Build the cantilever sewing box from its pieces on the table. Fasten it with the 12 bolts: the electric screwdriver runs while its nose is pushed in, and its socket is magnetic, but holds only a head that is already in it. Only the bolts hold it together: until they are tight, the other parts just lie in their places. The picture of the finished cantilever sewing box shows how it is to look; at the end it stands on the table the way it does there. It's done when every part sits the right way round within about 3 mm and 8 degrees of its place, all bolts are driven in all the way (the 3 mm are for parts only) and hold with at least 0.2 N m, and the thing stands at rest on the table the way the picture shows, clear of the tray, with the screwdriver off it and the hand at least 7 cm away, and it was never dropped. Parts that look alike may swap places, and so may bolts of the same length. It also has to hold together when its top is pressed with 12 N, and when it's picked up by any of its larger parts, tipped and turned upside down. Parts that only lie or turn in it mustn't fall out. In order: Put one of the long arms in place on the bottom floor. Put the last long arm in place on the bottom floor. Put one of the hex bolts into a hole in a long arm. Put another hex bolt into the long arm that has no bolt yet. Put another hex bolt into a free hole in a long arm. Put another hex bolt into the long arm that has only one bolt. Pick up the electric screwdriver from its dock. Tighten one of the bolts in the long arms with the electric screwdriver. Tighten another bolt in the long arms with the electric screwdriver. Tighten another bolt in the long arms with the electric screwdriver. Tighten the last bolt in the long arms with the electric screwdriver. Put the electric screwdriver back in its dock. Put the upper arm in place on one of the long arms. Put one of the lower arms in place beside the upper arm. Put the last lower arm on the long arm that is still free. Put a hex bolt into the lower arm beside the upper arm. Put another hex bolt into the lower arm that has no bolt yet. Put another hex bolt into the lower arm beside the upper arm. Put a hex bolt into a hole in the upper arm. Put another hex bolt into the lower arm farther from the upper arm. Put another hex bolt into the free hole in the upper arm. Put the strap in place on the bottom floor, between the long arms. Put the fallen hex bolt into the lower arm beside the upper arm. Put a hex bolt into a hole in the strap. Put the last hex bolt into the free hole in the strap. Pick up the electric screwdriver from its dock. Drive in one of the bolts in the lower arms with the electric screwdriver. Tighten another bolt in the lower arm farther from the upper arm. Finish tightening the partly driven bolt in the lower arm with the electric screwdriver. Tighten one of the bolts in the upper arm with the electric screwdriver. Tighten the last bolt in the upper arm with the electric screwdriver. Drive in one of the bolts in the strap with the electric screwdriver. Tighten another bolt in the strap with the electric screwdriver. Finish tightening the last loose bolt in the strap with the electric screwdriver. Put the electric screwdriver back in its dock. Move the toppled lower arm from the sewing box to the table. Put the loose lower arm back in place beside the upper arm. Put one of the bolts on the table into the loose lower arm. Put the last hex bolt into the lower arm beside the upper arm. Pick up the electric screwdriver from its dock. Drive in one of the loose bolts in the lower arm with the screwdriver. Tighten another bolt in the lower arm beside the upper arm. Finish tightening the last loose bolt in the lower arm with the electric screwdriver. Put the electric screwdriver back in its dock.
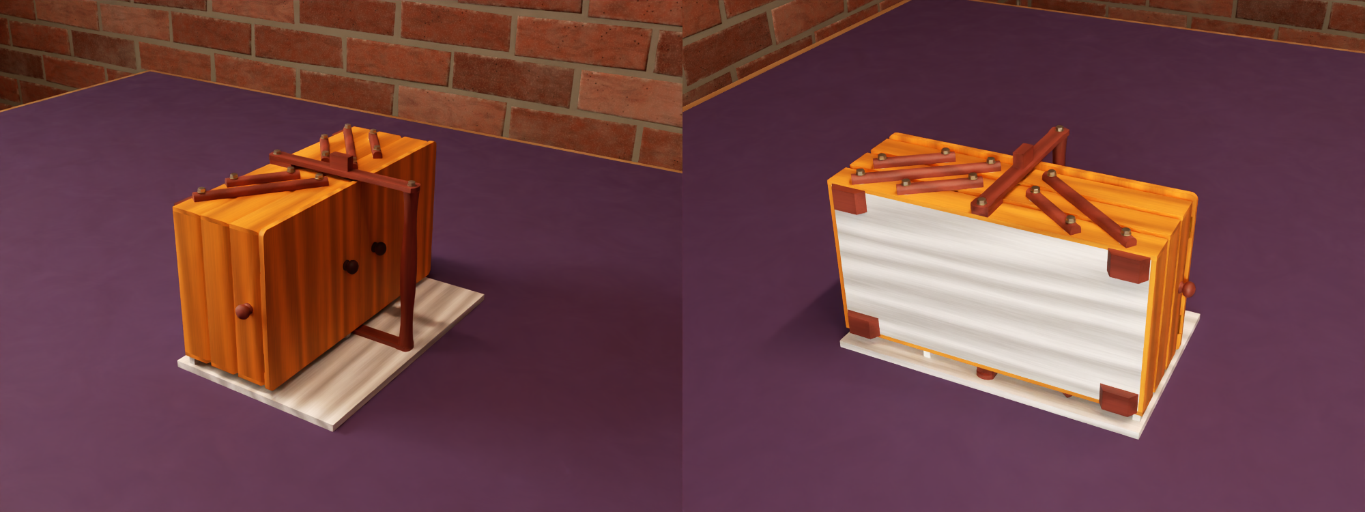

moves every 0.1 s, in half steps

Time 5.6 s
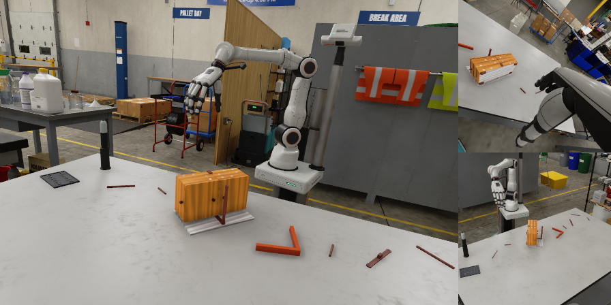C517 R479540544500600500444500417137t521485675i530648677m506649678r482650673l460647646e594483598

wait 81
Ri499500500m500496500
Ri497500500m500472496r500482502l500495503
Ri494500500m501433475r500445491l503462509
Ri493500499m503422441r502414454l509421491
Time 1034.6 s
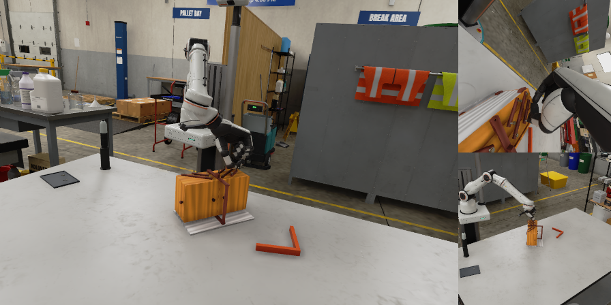C517 R517582479538588471560500580000t524556655i526577656m509562601r486558590l470556581e462478560

R503500503
hold
R499502502
R499500504
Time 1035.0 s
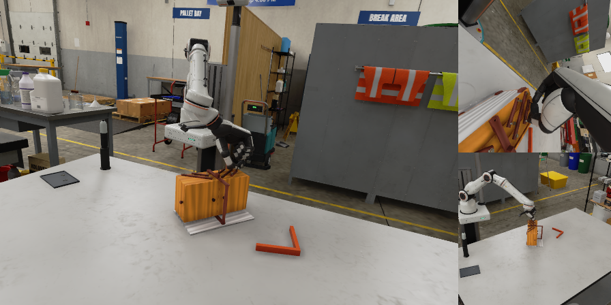C517 R517583479538588471560500580000t524556655i526577656m509562601r486558590l470556581e463479559

R501498504
R501498502501500498500
R499498502499500498500
R498498501496500493500
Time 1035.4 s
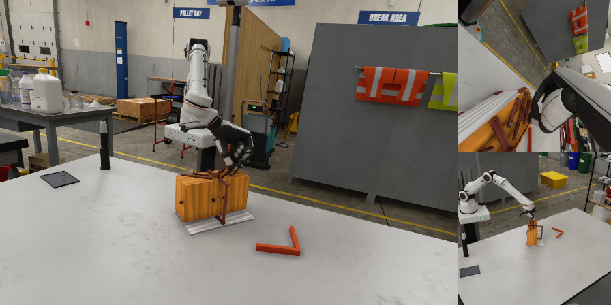C517 R518583479539587471560500580000t524556655i526577656m509562601r486558590l470556581e463479559

R497498503492500490500
R495498503489500487500
R497496505489500485500
R497498505489500485500
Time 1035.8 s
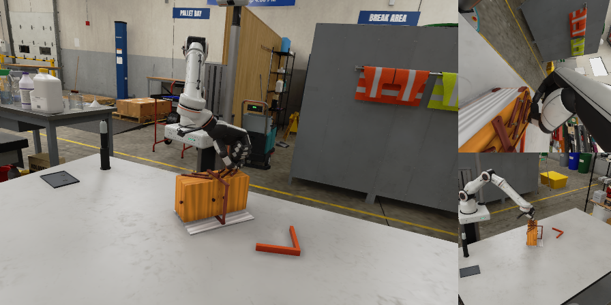C517 R517582479548580464560500580000t524556655i526577656m509562601r486558590l470556581e460476561

R497500505489500485500
R496498507488500484500
R496498507488500484500
R495498505489500485500
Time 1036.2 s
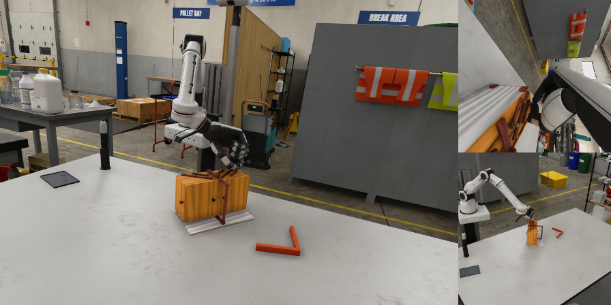C517 R517582479557570457560500580000t524556655i526577656m509562601r486558590l470556581e458475562

R495500505489500485500
R497500505488500484500
R497502505488500484500
R495502505488498482500
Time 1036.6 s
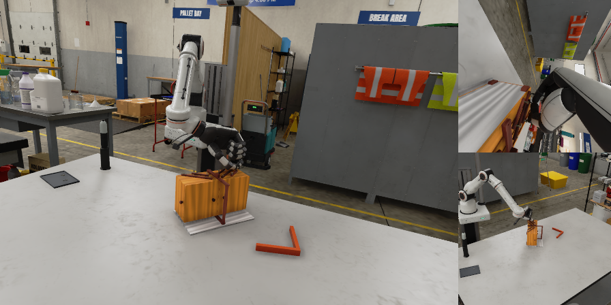C517 R517582479565559452560500580000t524556655i526577656m509562601r486557590l469556581e455475562

R495502505488498482500
R497500505492500490500
hold
R499498502498500499500
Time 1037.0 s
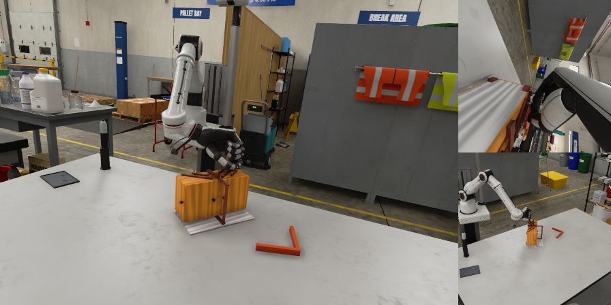C517 R516582480568552449560500580000t524556655i526577656m509562601r486557590l470556581e454476561

hold
hold
hold
R499498504501500498500
